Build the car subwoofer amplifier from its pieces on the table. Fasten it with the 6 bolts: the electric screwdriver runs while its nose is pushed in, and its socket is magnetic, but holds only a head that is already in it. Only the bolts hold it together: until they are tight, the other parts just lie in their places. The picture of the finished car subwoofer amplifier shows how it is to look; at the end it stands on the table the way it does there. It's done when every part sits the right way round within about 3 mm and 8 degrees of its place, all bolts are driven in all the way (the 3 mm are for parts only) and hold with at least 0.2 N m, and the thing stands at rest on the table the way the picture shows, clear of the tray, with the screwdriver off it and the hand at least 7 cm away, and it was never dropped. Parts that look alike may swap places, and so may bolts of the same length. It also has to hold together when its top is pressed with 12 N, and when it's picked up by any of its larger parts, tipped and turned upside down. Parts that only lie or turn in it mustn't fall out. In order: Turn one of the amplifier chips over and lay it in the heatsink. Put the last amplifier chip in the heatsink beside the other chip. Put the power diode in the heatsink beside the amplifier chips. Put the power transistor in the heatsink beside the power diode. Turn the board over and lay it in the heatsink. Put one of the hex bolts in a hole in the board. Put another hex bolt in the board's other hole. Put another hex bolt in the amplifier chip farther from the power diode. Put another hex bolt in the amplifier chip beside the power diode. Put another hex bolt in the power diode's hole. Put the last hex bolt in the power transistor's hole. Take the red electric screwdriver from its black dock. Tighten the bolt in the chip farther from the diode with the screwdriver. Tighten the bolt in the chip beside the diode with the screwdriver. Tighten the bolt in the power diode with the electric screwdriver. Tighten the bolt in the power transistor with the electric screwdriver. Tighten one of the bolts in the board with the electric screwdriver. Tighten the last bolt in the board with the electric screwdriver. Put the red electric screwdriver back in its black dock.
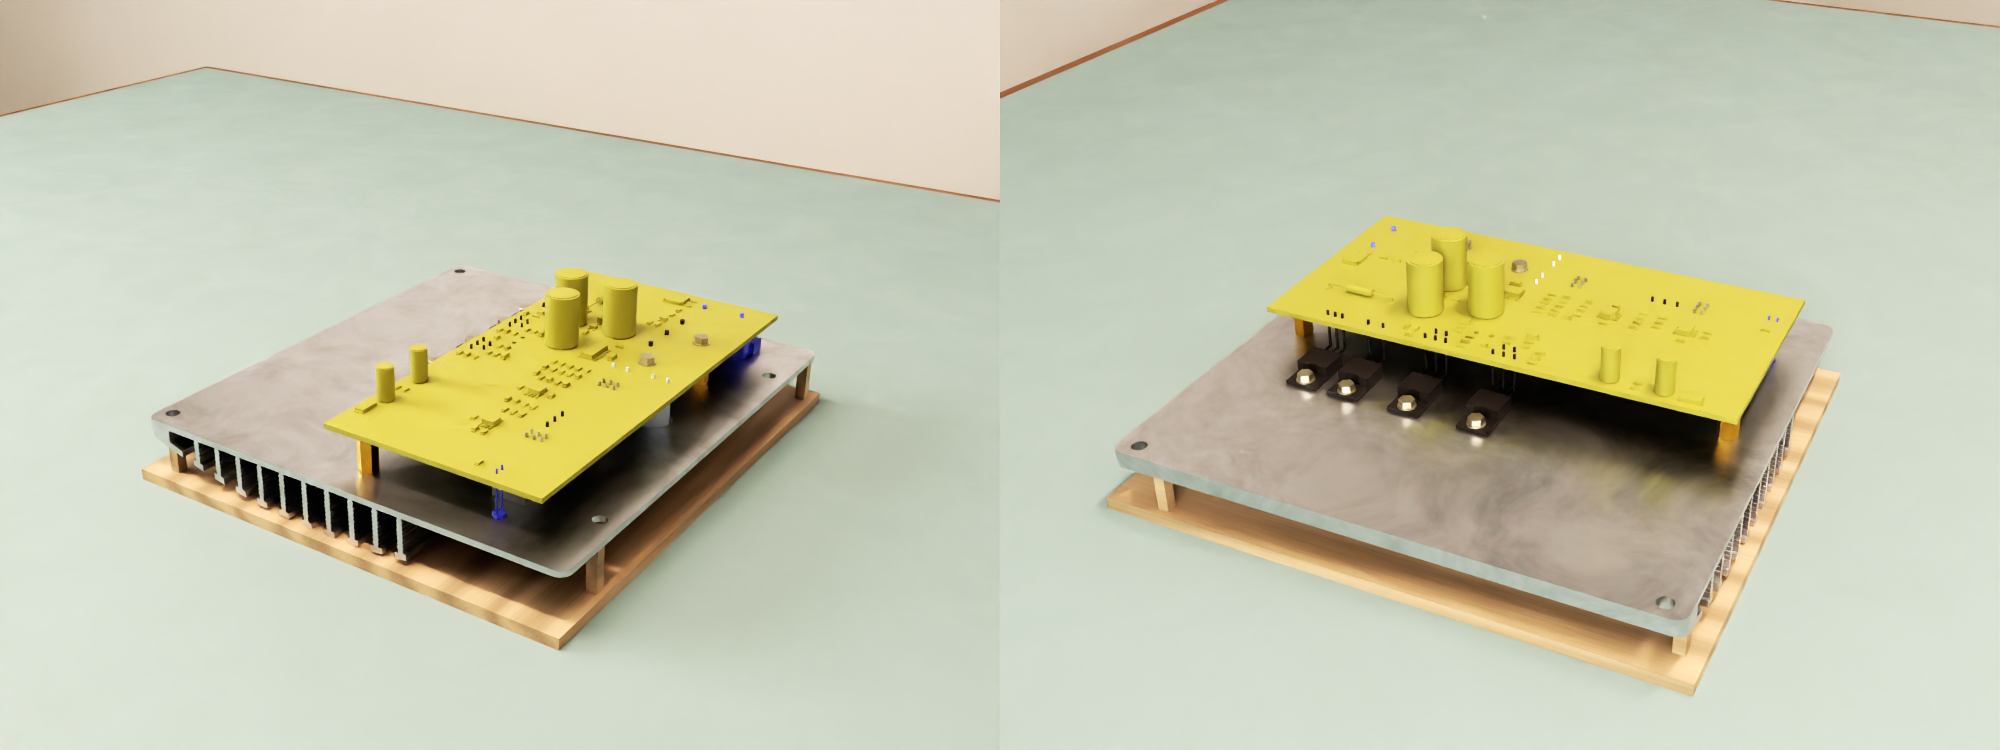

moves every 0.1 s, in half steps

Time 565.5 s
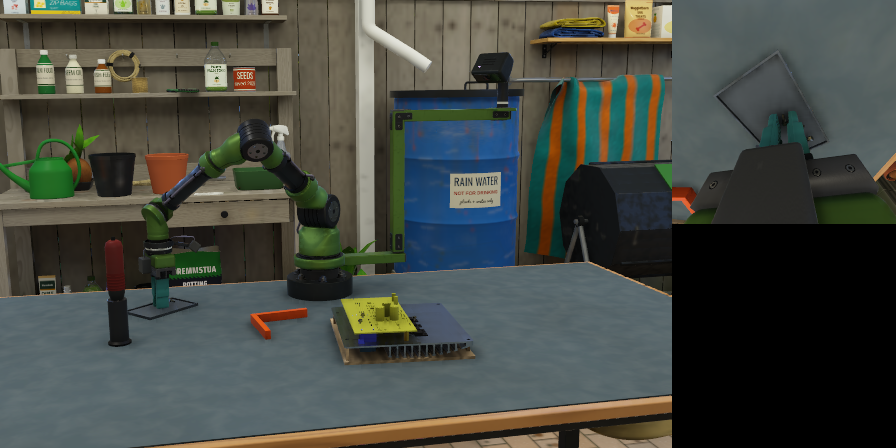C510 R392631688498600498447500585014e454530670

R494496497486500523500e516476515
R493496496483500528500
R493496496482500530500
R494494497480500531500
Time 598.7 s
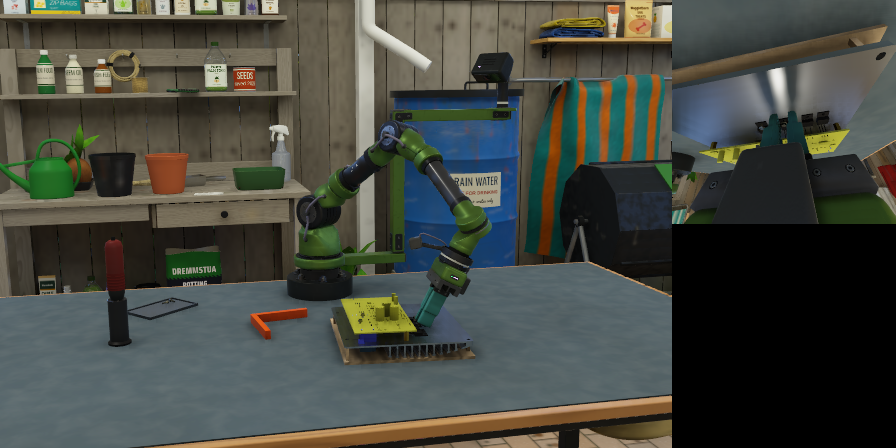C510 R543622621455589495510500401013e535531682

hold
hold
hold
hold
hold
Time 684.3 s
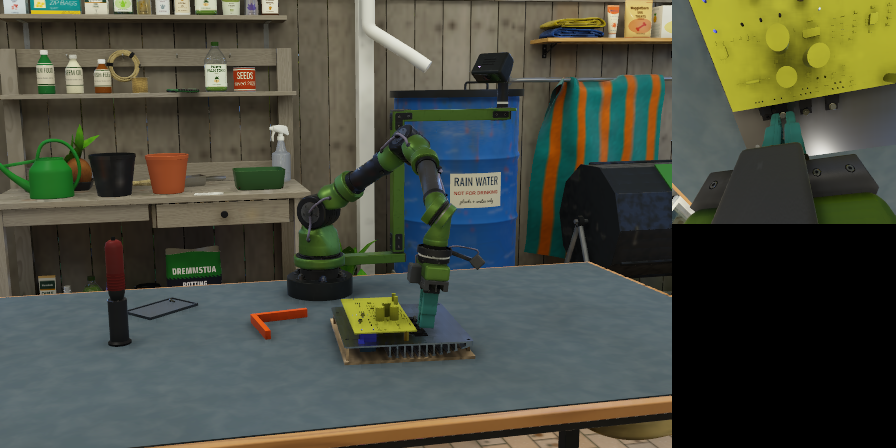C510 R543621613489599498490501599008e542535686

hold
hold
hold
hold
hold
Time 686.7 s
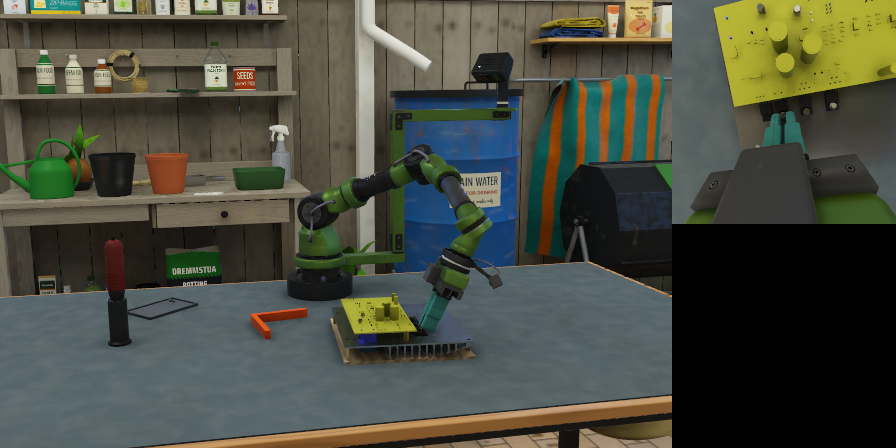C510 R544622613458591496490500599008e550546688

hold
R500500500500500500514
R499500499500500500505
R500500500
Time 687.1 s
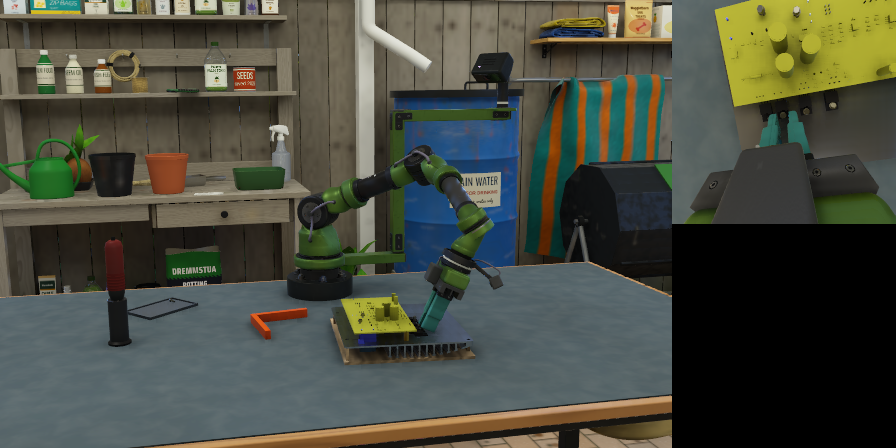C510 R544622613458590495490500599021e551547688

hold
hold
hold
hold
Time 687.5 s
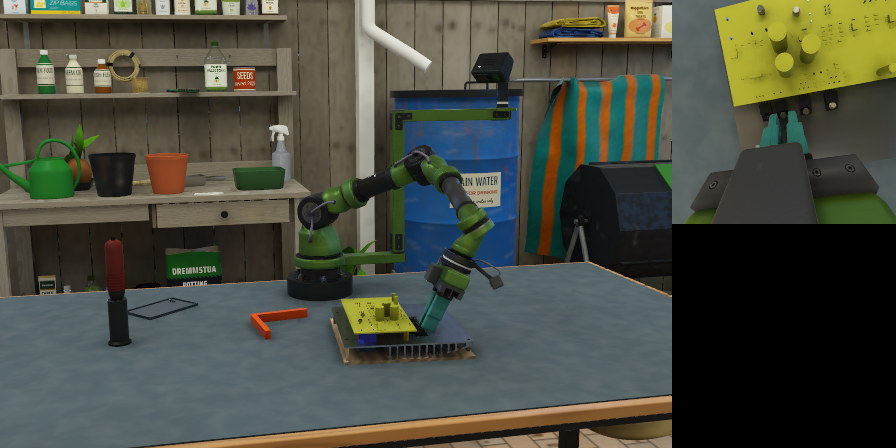C510 R544622613458590495490500599013e551547688

hold
hold
hold
hold
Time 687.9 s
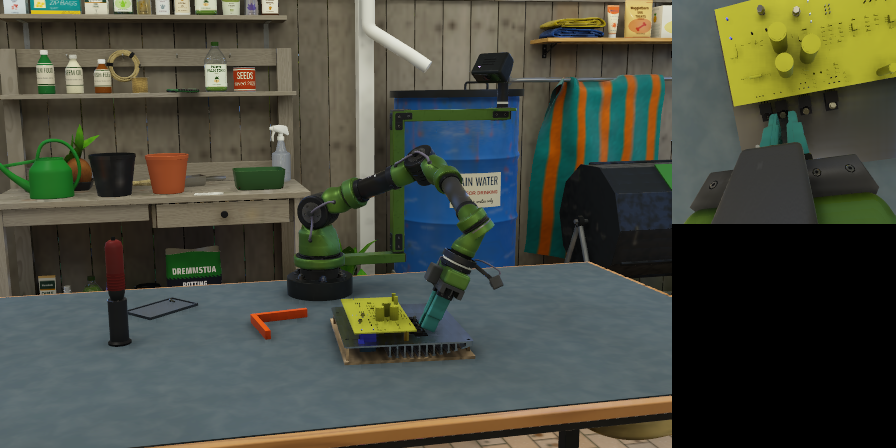C510 R544622613458590495490500599013e551547688

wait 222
R500498500
R499492499
R496482499
R489470497500502497500
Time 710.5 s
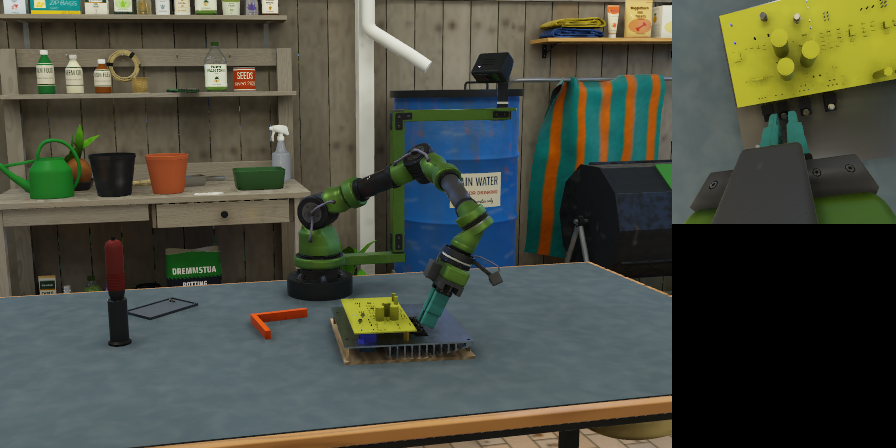C510 R543619613458591495490500599013e550546688

R475462497501504493500
R455458495501506493500
R436458493500506492512e475462500
R419464493501508490500
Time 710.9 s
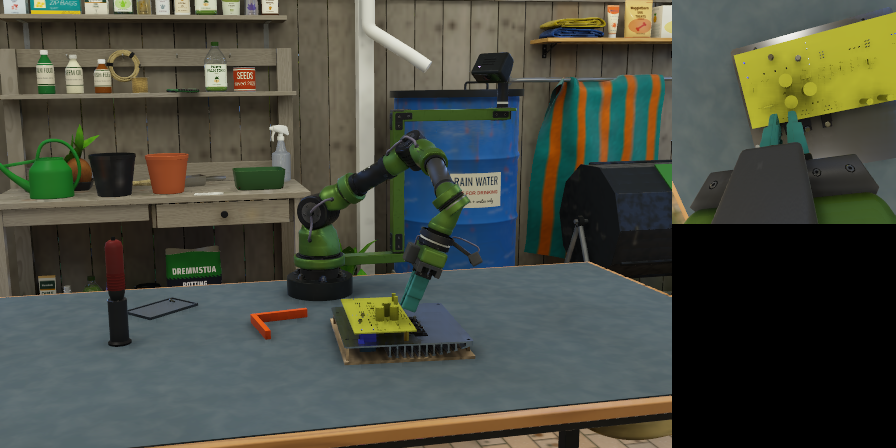C510 R532610611464593497494501600013e546538688

R409472498500508489500
R404478503500508489500
R402482510501506490500
R400486510501506493500
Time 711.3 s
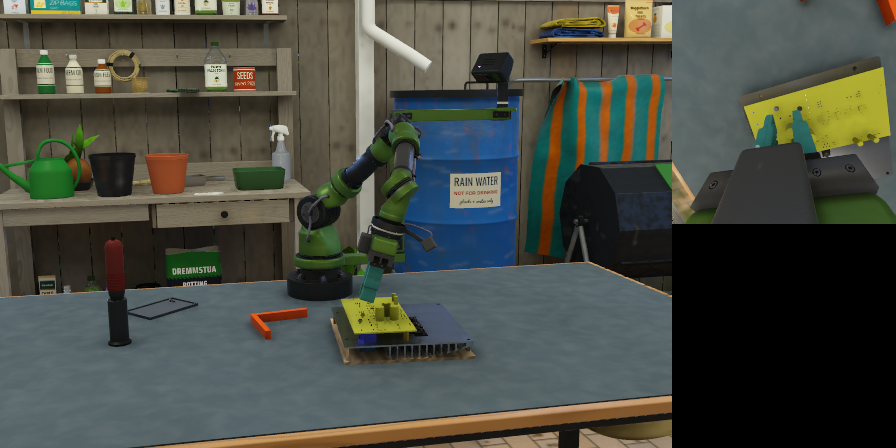C510 R511606613471596500499500600025e537528687

R398488512500506492500
R400488513500506492500
R403488519500506492500
R405490525500506494500
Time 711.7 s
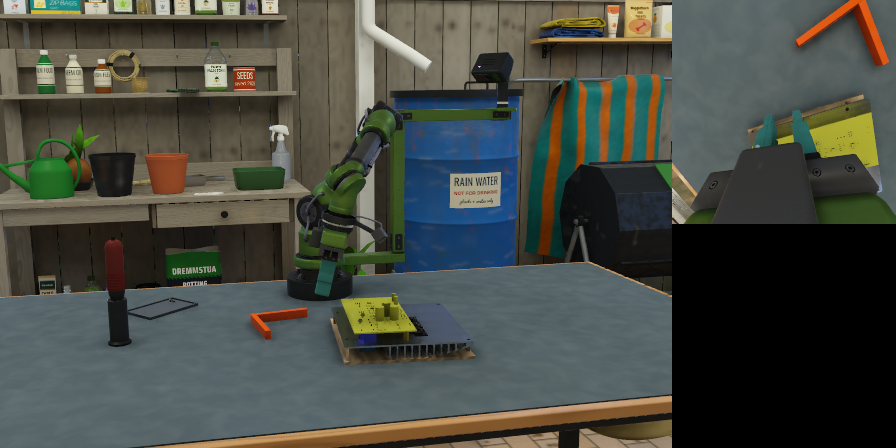C510 R489603616478597501504500600025e526521685

R405494530500506494500
R405496536500506492500
R407496540500506492500e456478499
R407498543499506493500
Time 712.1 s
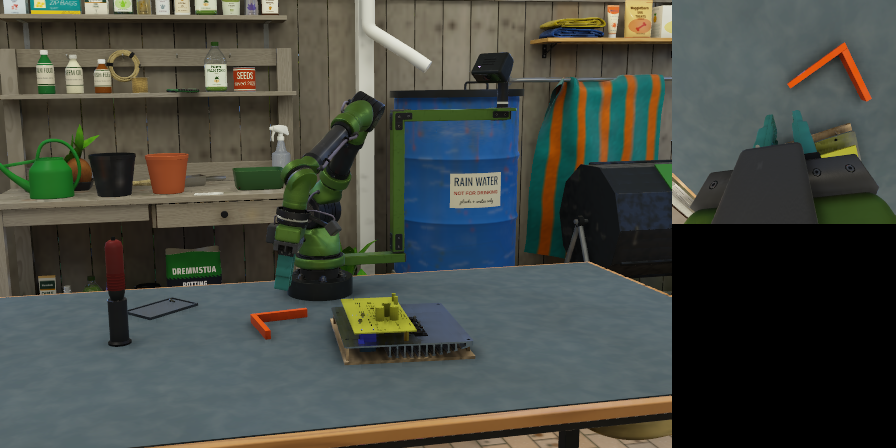C510 R468603624484599501509500600025e516515685

R408500544499506493500
R411500547500506492500
R411500550500506492500
R411500556499506493500
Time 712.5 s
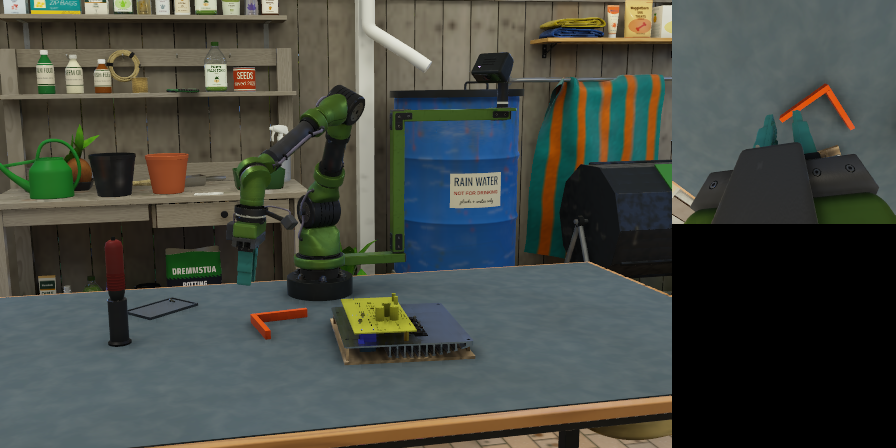C510 R449603635490600501513500599025e504512684

R414502561499506493500
R414502564499506493500
R417502567499506493500
R425500570500506492500
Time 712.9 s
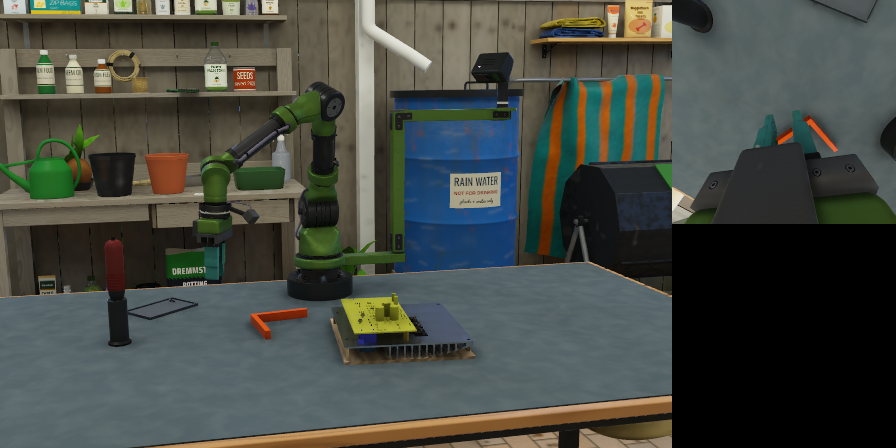C510 R430603650496600500518500598025e493509685

R432500568500506492500
R432504568499506493500
R431510572499508493500
R434514575500508492500
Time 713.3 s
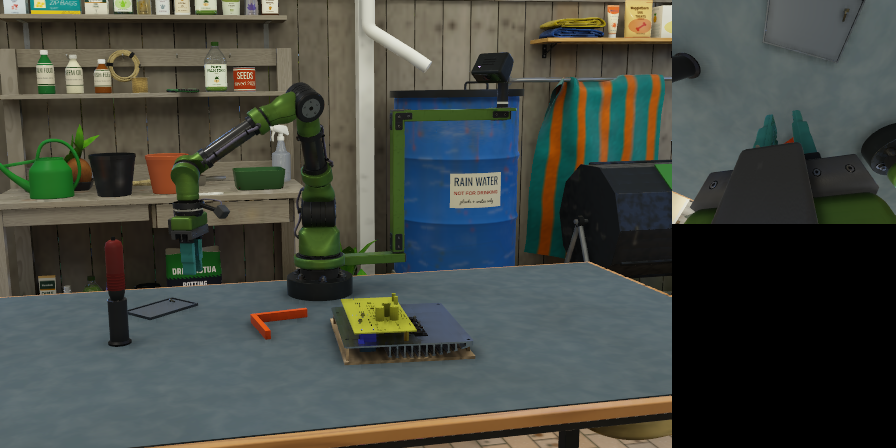C510 R415604665503600499523500597025e481510684

R440516578499506490500
R445518581497506492500
R451524581497508492500
R454532578497508492500
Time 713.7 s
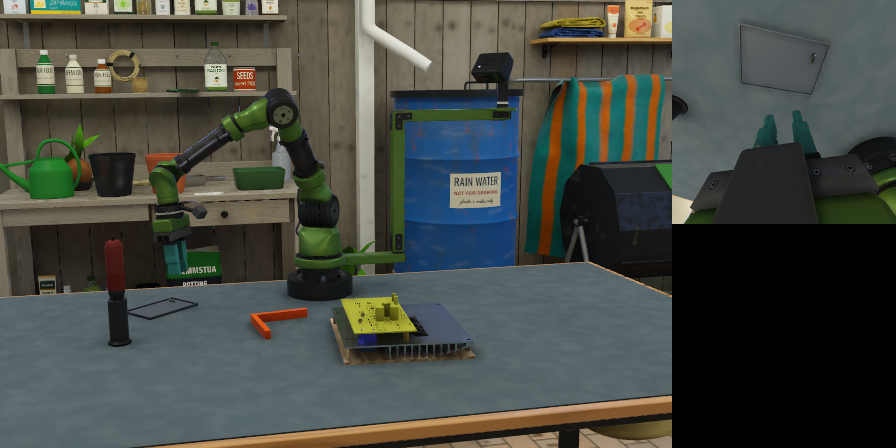C510 R404609683510599497528500596025e467513684

R458542577499508490500
R465552569497508489500
R472554557497508492500
R480550543497506494500e445536496
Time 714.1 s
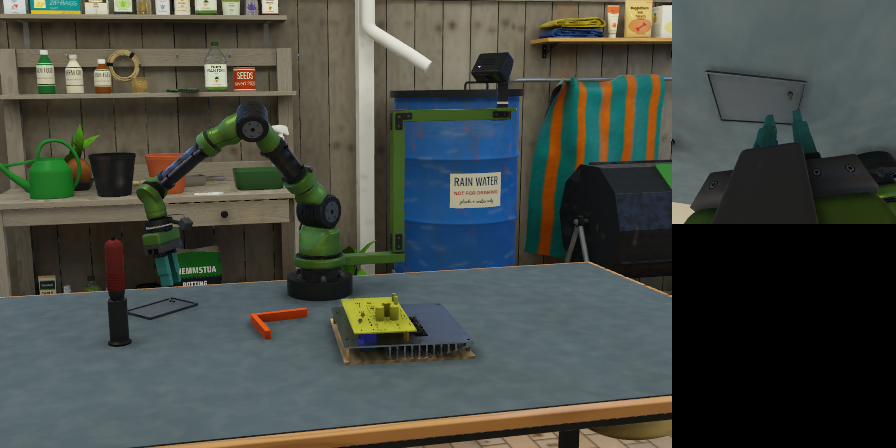C510 R397619695517598494533500594025e451520684

R489542528499504496500
R494528514500504497500
R499514504
hold
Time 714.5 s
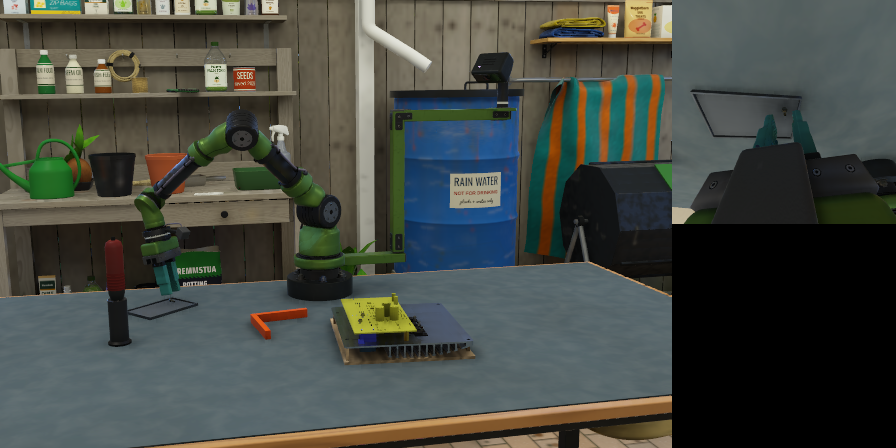C510 R396626699519598493535500594025e445525683

R500502500
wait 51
R500500500500500500489
R501500499500502500500
R503502500
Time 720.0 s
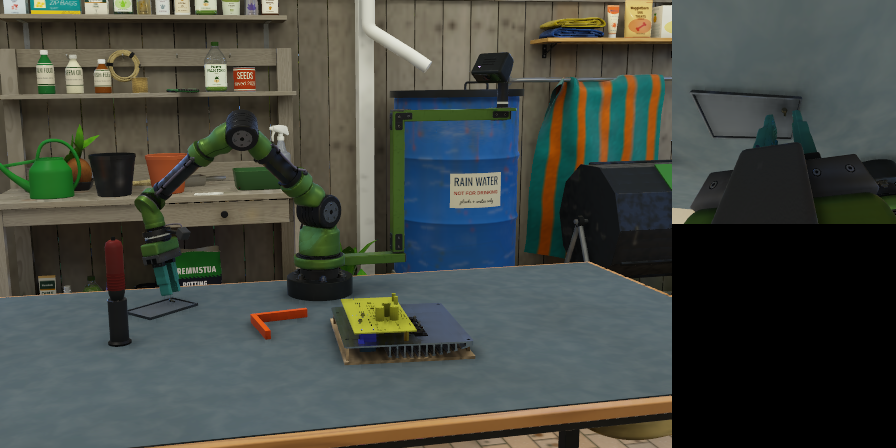C510 R396626699519598493536500593025e445525683

R501506501500504500500
R501510501500508500500
R500512500500508500500
R499514501
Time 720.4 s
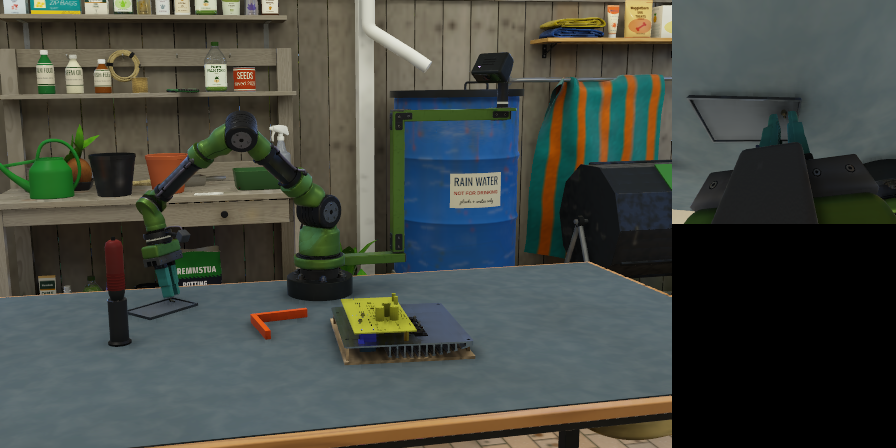C510 R396628699519598492540500592014e445526682

R500514500500502500500
R500512500
R500510500
R500508500
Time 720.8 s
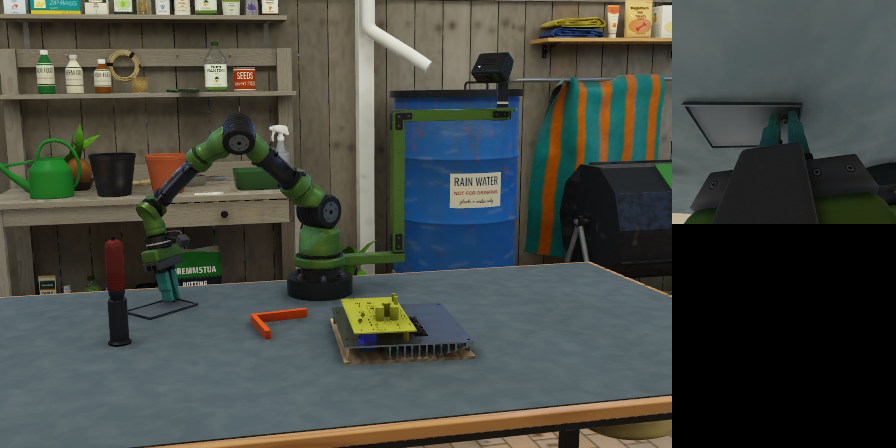C510 R396630699519598492541500591014e443527682

hold
hold
R500502500500500500486
hold
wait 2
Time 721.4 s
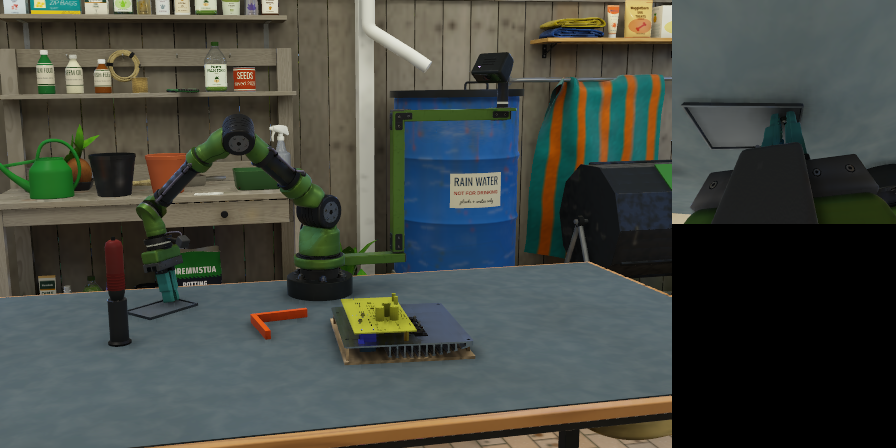C510 R396631699519598492541500591009e443527682

hold
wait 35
R501500501
R500498503500496500500
R500496500500490500500
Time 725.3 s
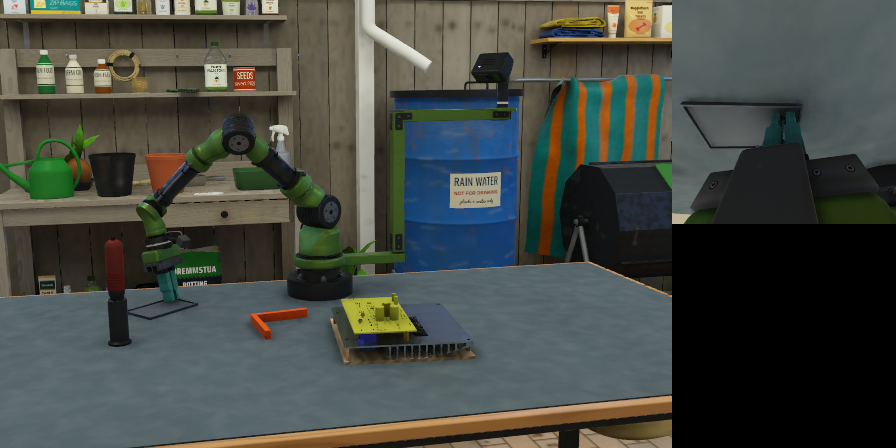C510 R396630700519598492539500592008e443527682

R500496497500480500500
R500496497500472500500
R500498497500468500500e504504490
R500498497500464500500e504508484
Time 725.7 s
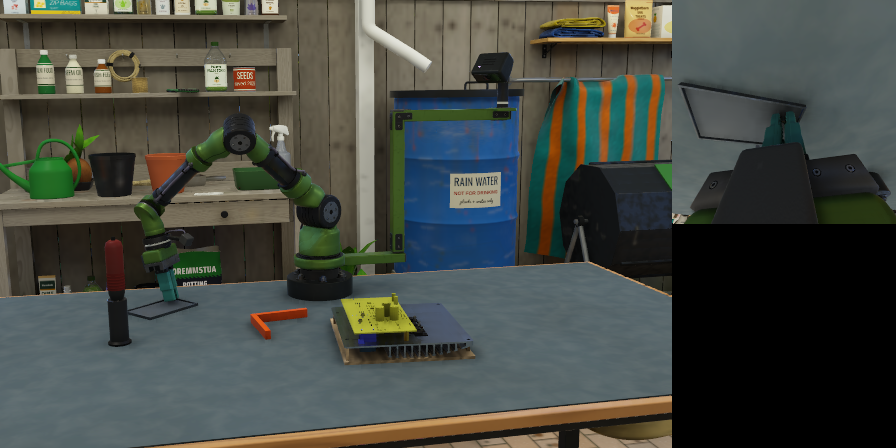C510 R396630699520598496522500598008e444527682

R501500496500462500500
R501500499500464500500
R500500497500464500500
R500500497500464500500
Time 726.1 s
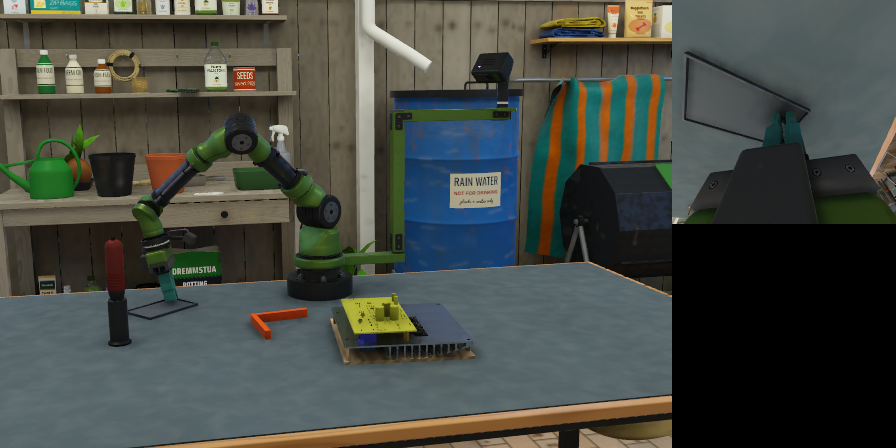C510 R396630698520598502490500600008e445527681

R500500497500464500500
R501500499500464500500
R499500499500464500500
R500500497500462500500
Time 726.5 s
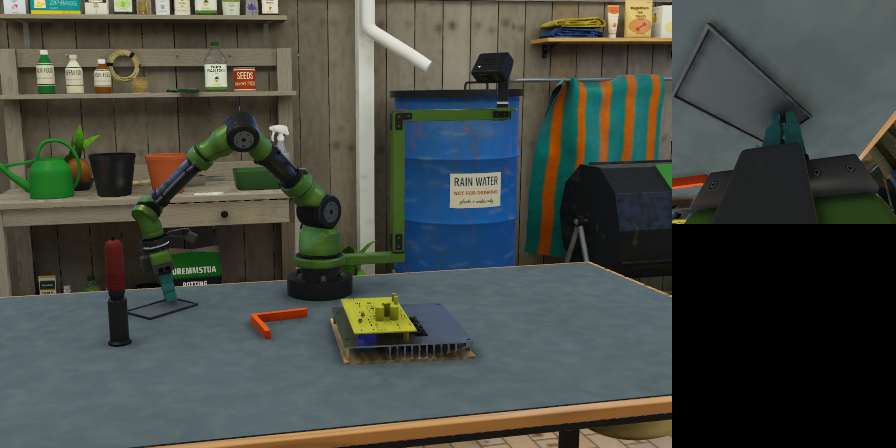C510 R396630698519598508463500593008e445526682

R500500497500462500500
R500500497500464500500
R499500499500464500500
R500498497500464500500
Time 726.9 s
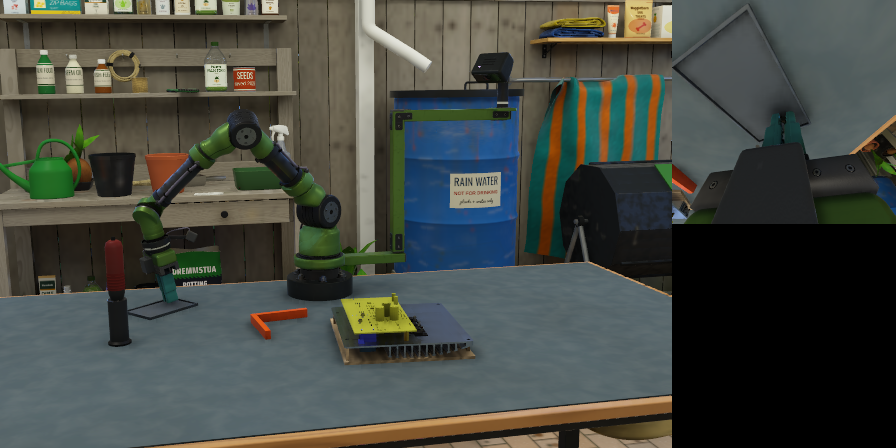C510 R396630697516598513439500579008e446524682

R500498497500464500500
R500498497500464500500e508496497
R500500497500464500500
R500500497500464500500
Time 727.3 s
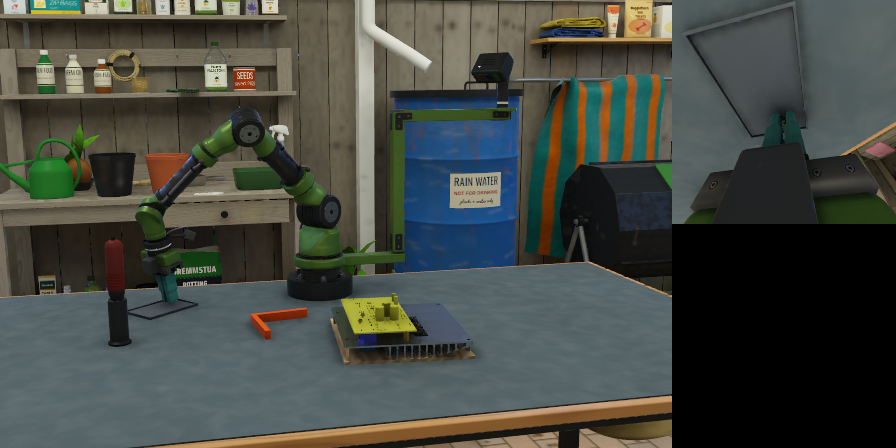C510 R396629697512598517419500559008e448523682

R499498499500462500500
R499498499500464500500
R499500496500464500500
R499502496500468500500
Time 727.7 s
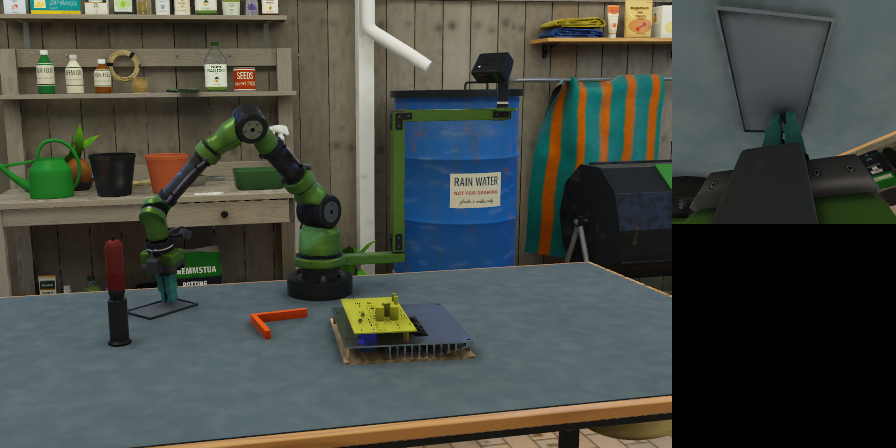C510 R396629696507598519406500535008e449521684

R499502499500474500500
R500504500500482500500
R500506500
R499504499499498501514
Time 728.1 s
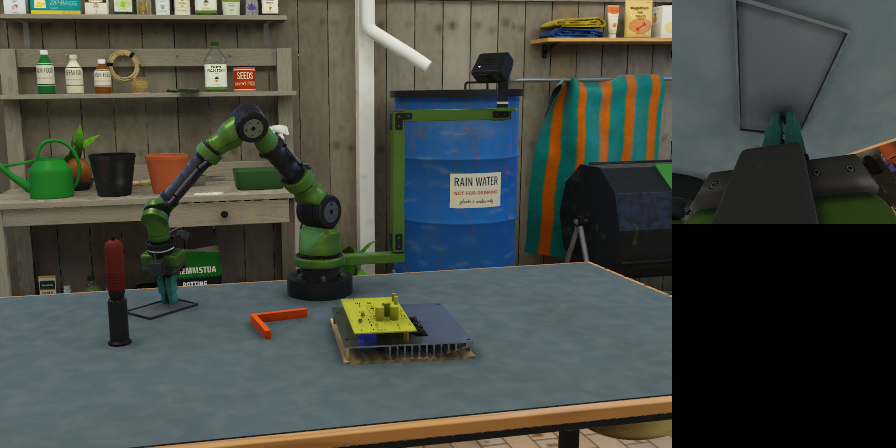C510 R396630696505598520403500524008e450521684

R499502499499500501506
R500500500500500500500
hold
R500500500503500500500
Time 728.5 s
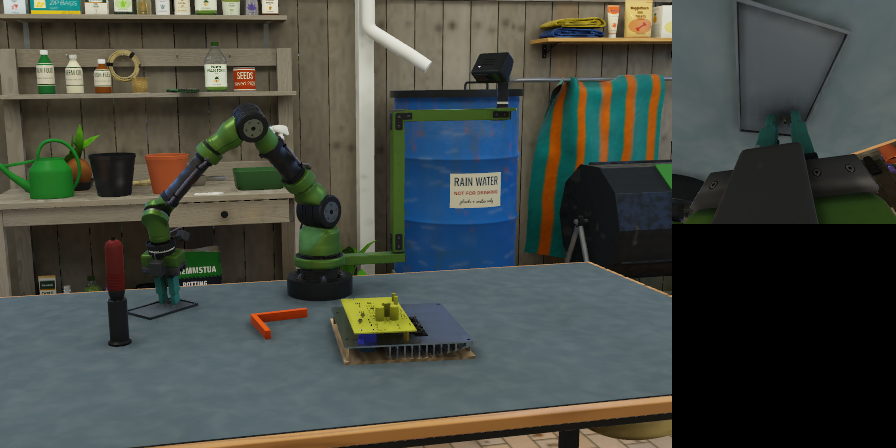C510 R396630696505598520403500524015e450521684

R501500501507500499500
R500498503514500497500
R501496504523500494500
R501494504528500491500
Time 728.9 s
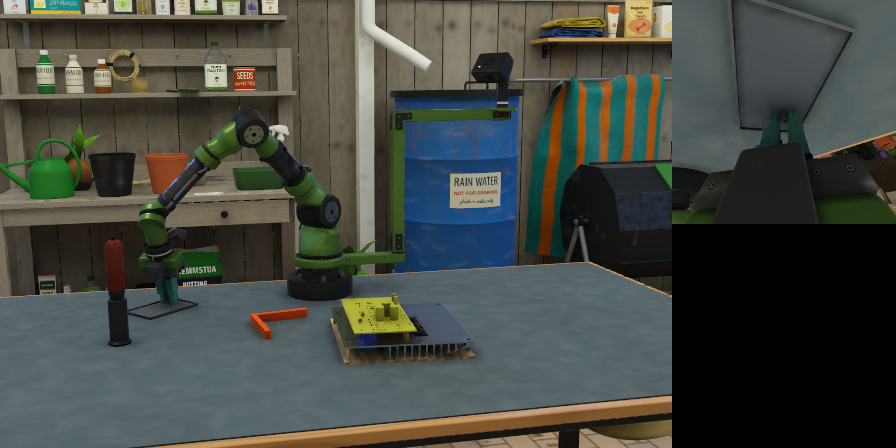C510 R396630697508594532403500524014e450524680

R501494507531500491500
R501496504532500493500
R500496503532500493500
R500498500532500493500
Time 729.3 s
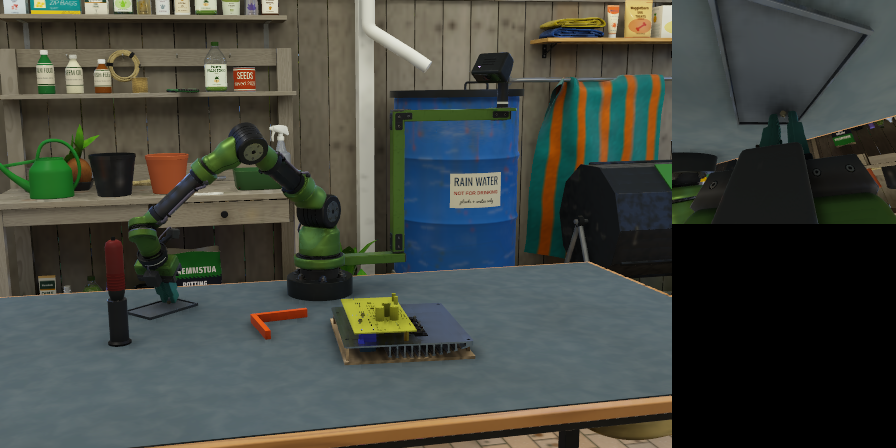C510 R396629697513583554403500524014e450532671

R500498500532500493500
R500498500531500491500
R500498500531500491500
R500498497527500493500
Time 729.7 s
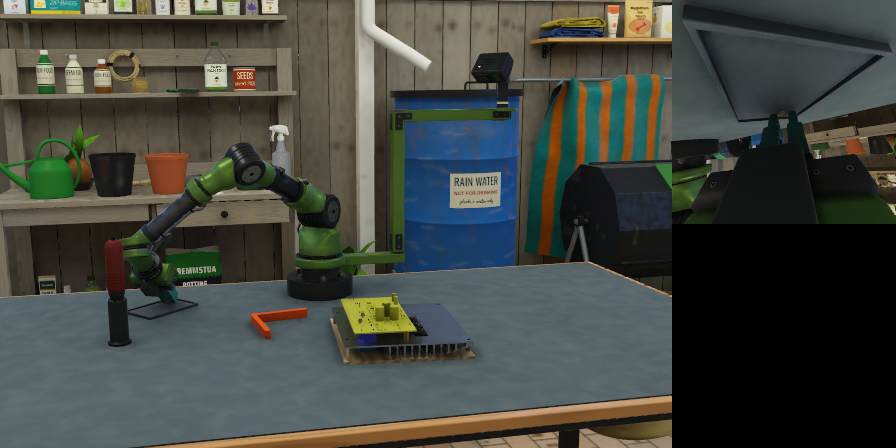C510 R396628697517567572403500524014e449543663

R500498497520500494500
R500500500511500497500
R500500500
hold
hold
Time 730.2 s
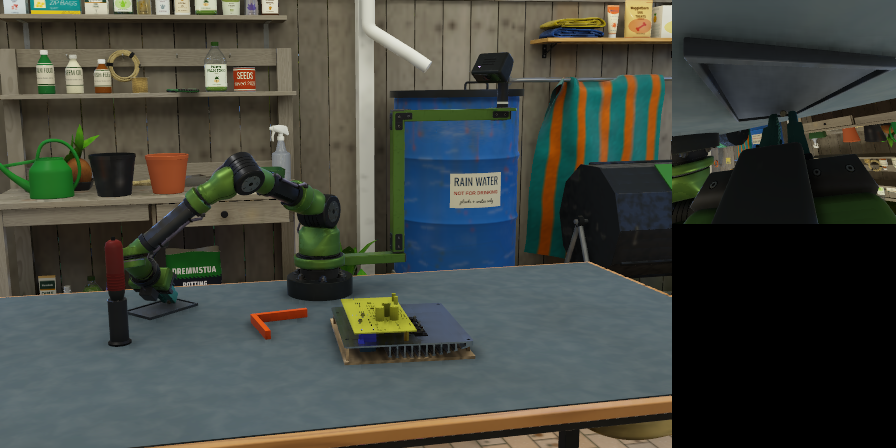C510 R396628697519562576403500524014e448548661

hold
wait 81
R500502500
R497502500
R497504500
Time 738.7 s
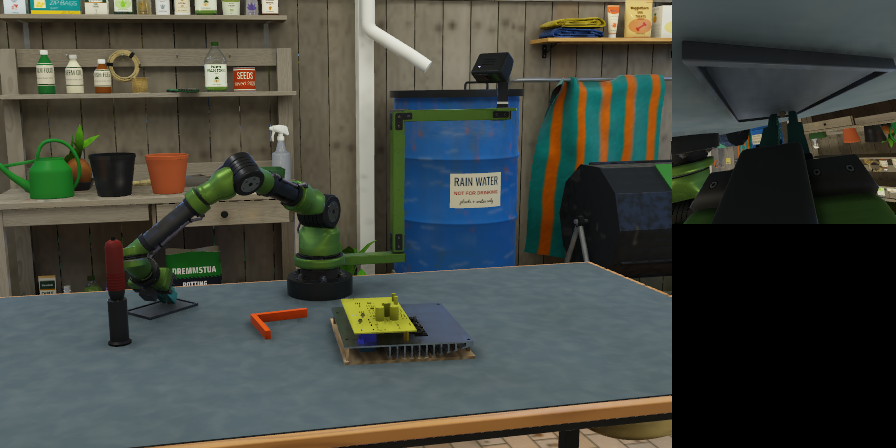C510 R396628697519562576403500524014e448548661

R499504501
R500504500
hold
R500502500500498500486
hold
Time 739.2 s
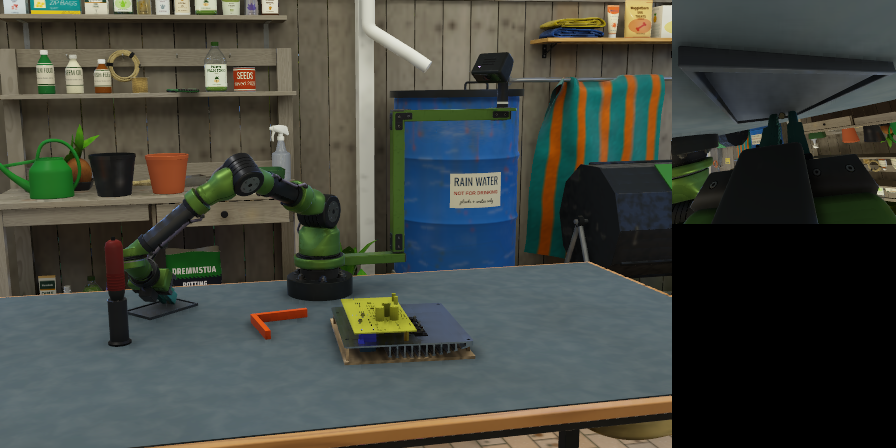C510 R395629697518562577403500523014e448548661

hold
hold
hold
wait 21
R501496499
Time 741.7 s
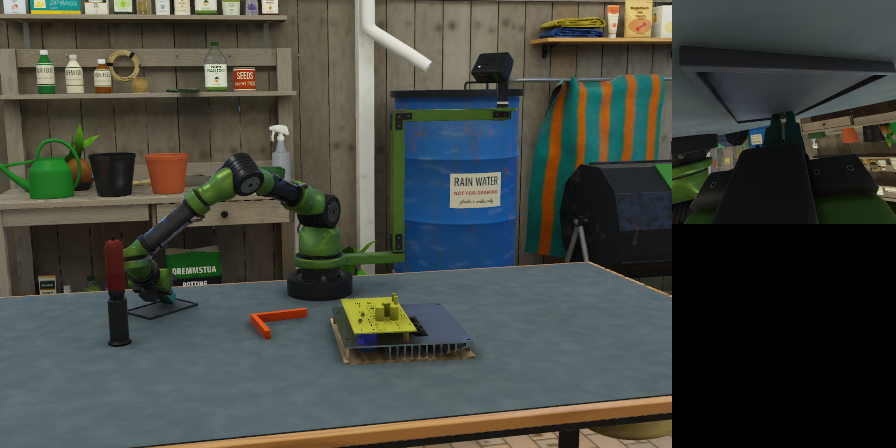C510 R395629697518562577403500523008e448548661

R503488497
R506470494497504500500
R511456489496508501500
R523444477492512503500
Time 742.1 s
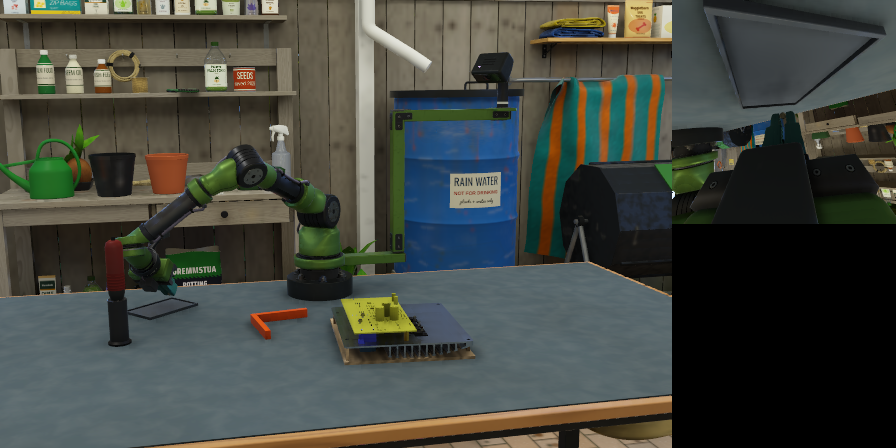C510 R398621695521564574404499527008e450544662

R539436466487516504500e537448511
R558440456484520504500
R569450450483522506500
R579458446484524507500
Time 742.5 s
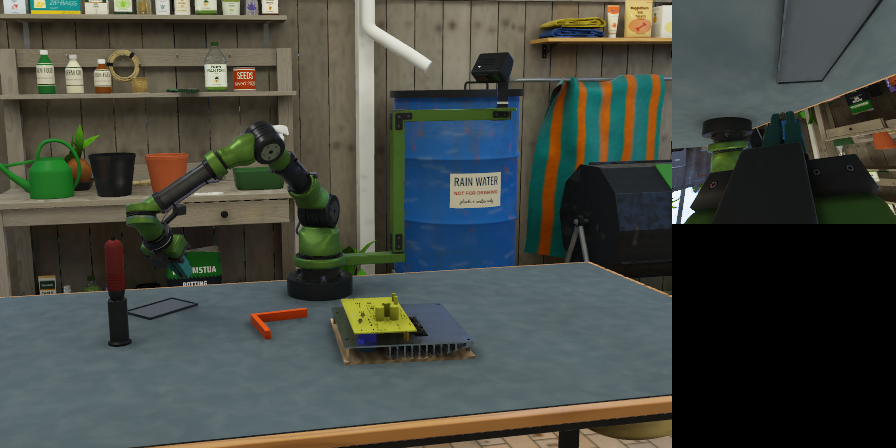C510 R408610687526572564408499539008e459531666

R586462444484524507500
R590470443484522507500
R592474442484522507500
R590482443486522509500
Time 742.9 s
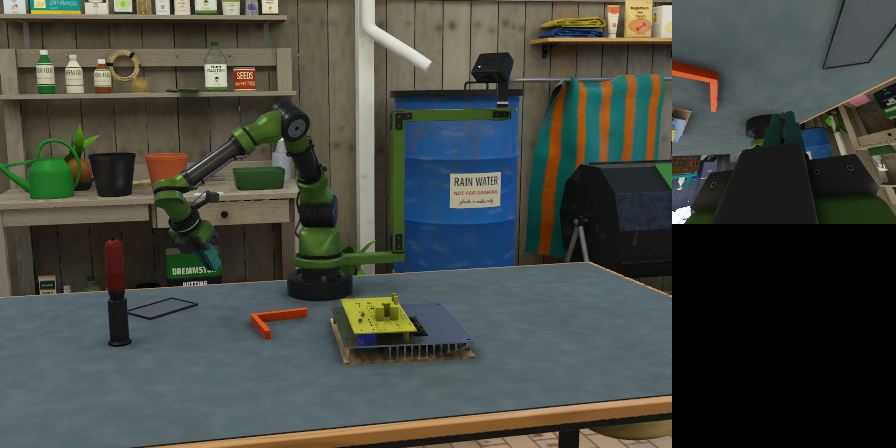C510 R430603673531582548417499556008e473520672

R589488444484522510500
R592490442484522510500e561468532
R593488437486524511500
R592492439487524513500
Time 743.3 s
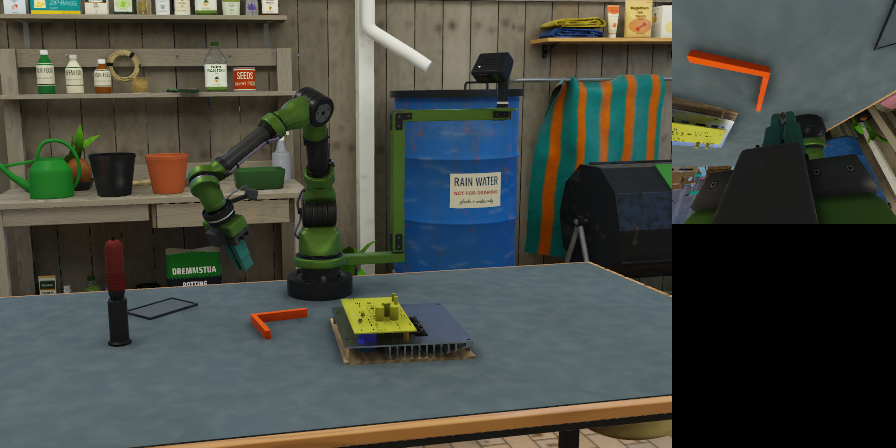C510 R450600660530589533428499569008e486512679

R586498442487522513500
R583502439489520511500
R586504436489520511500
R587504435487520513500
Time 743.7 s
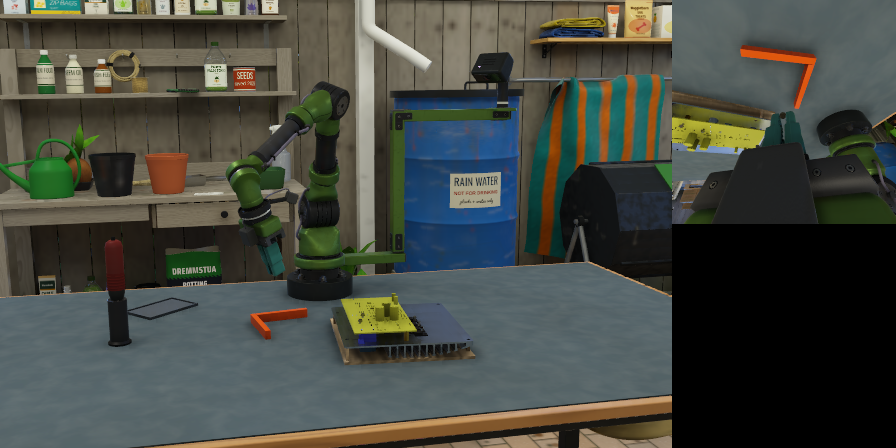C510 R469601646526594521439499579008e496509686

R589504436489520511500
R589506439490520513500e548506508
R587508440492520511500
R585510440492518511500
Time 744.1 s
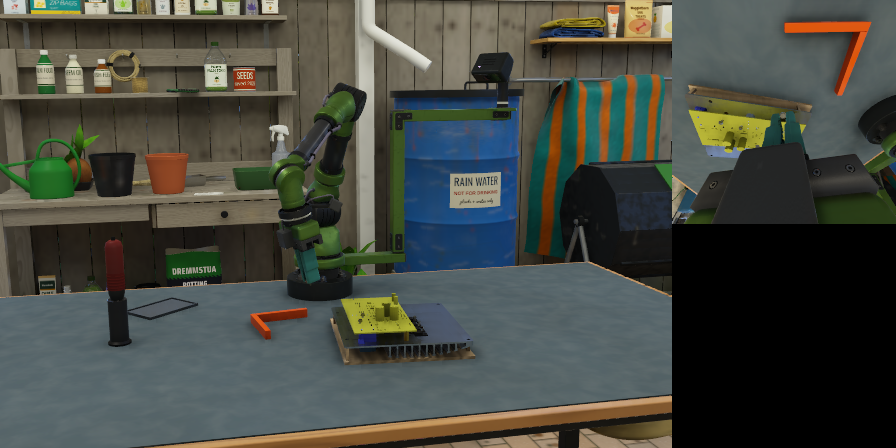C510 R488602633519598511451500587008e506510688

R583510442493516513500
R585508446493516513500
R586506447493516513500
R589508450494518511500
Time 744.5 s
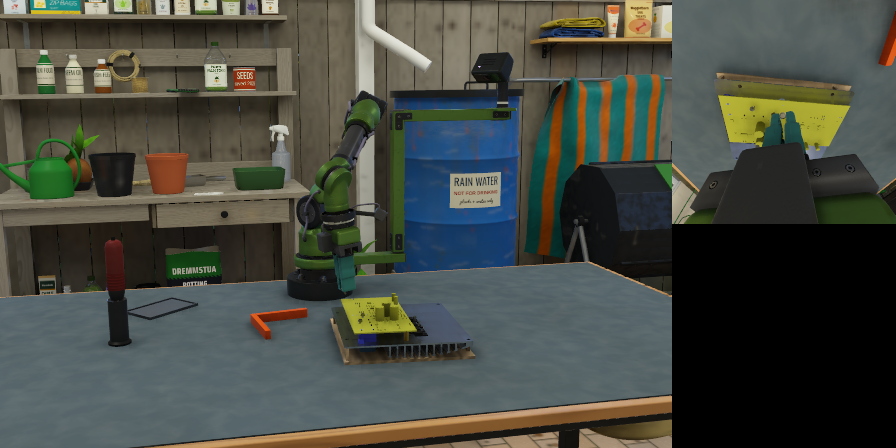C510 R507604621510599505462499593008e518515687

R592510453494518511500e565542494
R596512457494516514500
R597516459494516514500
R592524464494518514500
